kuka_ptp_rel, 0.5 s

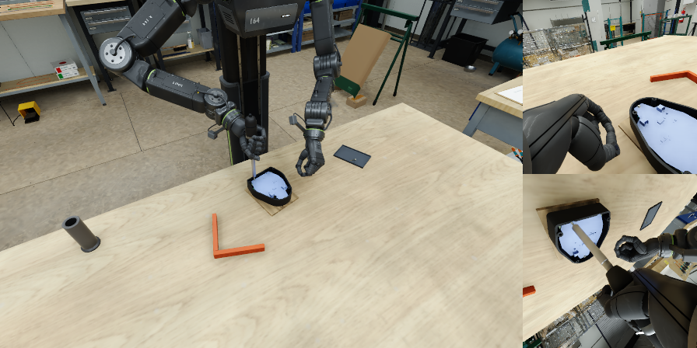R joints 0 62 -40 120 -29 -27 -22, 479 -255 170, 95 -29 -15, 21 89 -40, 0, tips 31 55 85, 16 29 61, 5 28 61, -7 24 59, -19 27 57. L joints 22 2 -49 77 11 -43 55, 498 -116 53, -5 -53 -85, -100 9 0, 0, tips 14 -34 90, 17 -42 91, 5 -38 54, -9 -36 48, -18 -34 44. Torso joints 805. Base. Camera 947 -495 617, -63 34 -70, 49 87 -1

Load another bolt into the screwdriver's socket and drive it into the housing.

R: PTP_REL {A1 -0.78, A2 0.24, A3 0.70, A4 -0.35, A5 -0.74, A6 0.69, A7 0.79}
R: SET_middle({middle_x -0.4, middle_y 1.0, middle_z 1.0})
R: SET_little({little_x 0.9, little_y 0.0, little_z 0.5})
